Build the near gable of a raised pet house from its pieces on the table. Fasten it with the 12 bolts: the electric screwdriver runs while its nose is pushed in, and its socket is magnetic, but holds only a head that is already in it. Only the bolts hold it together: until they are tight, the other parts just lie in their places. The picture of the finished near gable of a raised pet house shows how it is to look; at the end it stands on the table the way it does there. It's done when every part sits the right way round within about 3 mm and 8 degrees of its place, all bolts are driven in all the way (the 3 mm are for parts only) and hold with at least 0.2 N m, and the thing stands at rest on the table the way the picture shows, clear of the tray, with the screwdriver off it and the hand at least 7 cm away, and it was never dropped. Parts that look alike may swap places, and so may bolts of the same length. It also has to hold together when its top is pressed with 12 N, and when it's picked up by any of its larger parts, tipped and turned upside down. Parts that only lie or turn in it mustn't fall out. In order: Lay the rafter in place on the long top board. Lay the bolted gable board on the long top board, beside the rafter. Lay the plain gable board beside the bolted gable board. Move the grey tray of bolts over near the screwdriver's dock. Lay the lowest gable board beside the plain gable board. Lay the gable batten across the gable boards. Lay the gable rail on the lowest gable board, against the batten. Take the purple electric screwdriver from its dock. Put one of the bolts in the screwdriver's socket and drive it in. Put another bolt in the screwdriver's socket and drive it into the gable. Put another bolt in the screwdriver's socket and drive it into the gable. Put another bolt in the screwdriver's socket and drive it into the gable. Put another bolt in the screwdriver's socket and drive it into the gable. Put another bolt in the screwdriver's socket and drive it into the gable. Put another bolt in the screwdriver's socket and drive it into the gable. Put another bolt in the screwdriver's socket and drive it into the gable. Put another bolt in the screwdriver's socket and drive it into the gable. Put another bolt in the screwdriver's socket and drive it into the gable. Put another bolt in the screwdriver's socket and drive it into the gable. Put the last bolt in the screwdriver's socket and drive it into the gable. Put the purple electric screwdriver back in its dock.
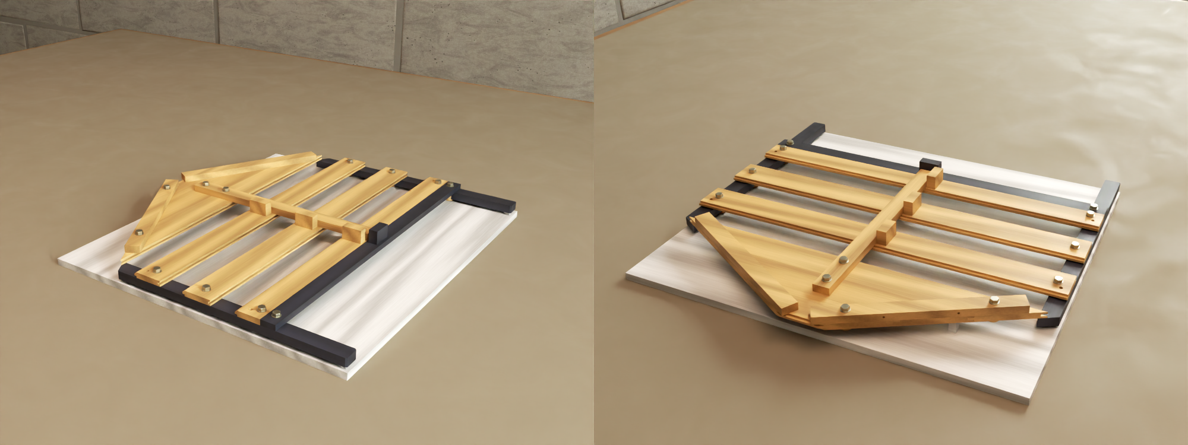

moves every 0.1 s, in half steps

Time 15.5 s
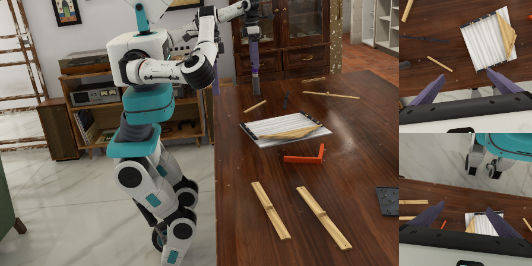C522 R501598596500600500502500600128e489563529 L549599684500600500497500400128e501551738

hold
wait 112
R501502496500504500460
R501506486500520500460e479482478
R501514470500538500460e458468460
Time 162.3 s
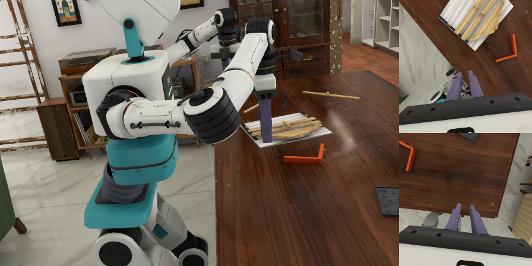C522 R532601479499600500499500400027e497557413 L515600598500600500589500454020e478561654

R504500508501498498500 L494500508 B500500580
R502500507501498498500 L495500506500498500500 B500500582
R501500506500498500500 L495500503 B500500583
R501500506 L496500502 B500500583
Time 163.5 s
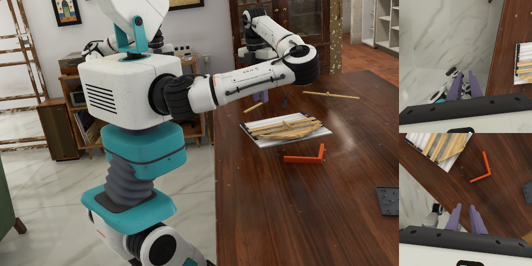C522 R537601558500600500566500425027e555557487 L445600636500600500597500524020e379560653

R504500488 L513500497500504500500 B500500561
R504500485500504500500 L515500497 B500500556
R504500485500504500500 L517500498500504500500 B500500550
R505500484500504500500 L518500500500506500500 B500500545
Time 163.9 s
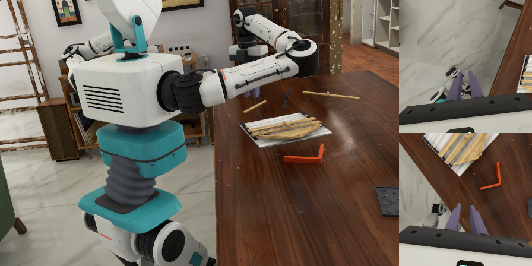C522 R531601572500600500575500434027e561558506 L430601637500600500593500537020e361559644

R508500484500506500500 L518500500500506500500 B500500539
R510498482500506500500 L520500501500504500500 B500500532
R509498479500506500500 L523500500502504501500 B500500526
R509500479500506500500 L523500500502506501500 B500500520
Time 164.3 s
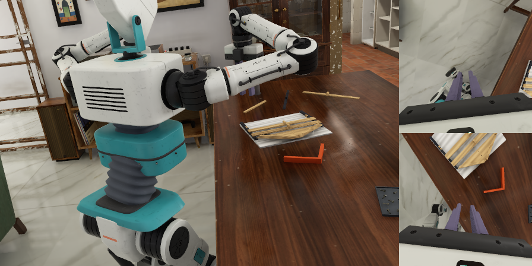C522 R529600578500600500578500438027e563558516 L424601637499600500591500542020e353559638

R511500480500506500500 L523500500500506500500 B500500513
R512500479500506500500 L523500500500506500500
R512500479500506500500 L523500500500506500500
R510502482 L520498501500506500500
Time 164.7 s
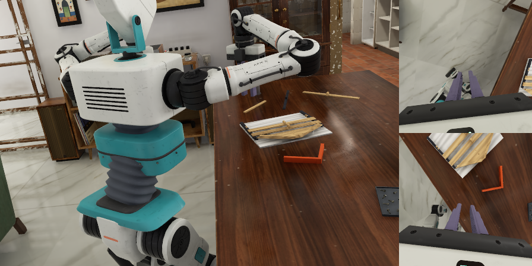C522 R530600575500600500577500436027e564559514 L427601637499600500592501539020e355558639

R503500490500502500500 L513500500
R501500496
L500500500
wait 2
L500500500
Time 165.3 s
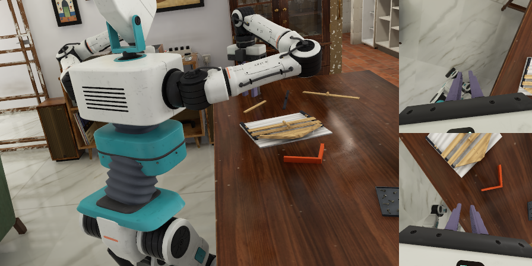C522 R531601574500600500576500435027e564559512 L428600637499600500592500539020e357558639

hold
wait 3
R508504491500506500540
R523510475500520500540e501494457
R543518457500536500540
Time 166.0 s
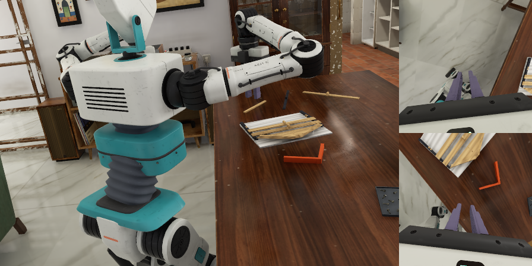C522 R534602570500600500569500428027e564559508 L428601637499600500592500539020e357558639

R558526441500550500540
R568534429500560500540
R570538423500562500540
R569538425500562500540
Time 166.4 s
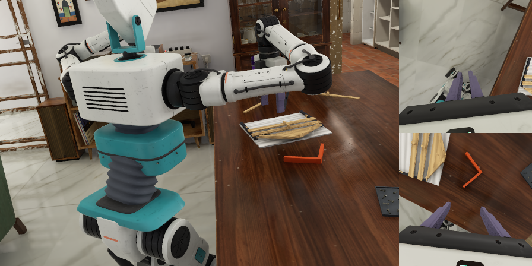C522 R549610554500600501531501405102e563564487 L428600637500600500592500539020e357558639

R569538427498562499524
R569538427498562499500
R569536427498562499500
R571534429498564499500
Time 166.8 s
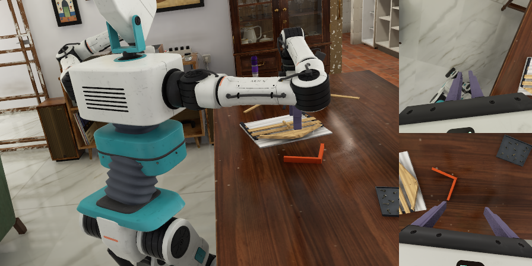C522 R564618538500600501483500401116e556568468 L428600637500600500592500539020e357558639

R571534429498564499500
R571534429500562500500
R572534427500562500500
R571536426498562499500e472508464
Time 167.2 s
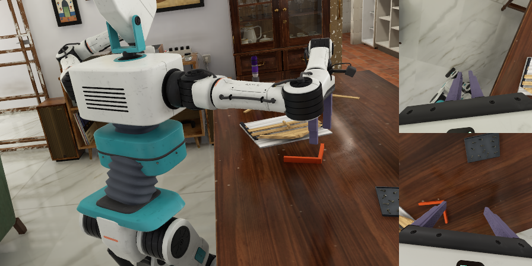C522 R580626522499600501439500421116e549569457 L428600637499600500592500539020e357558639

R569536427498562499500
R570532430498562499500
R571532429500562497500
R572536427500562497500
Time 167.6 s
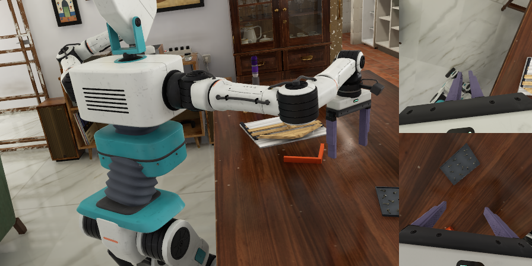C522 R595633507500600500409500458116e545570452 L428600637499600500592500539020e357558639

R572536430498562499500e500504500
R571536432498562499500 Le498496499
R571536429498562499500
R568534432500558497500
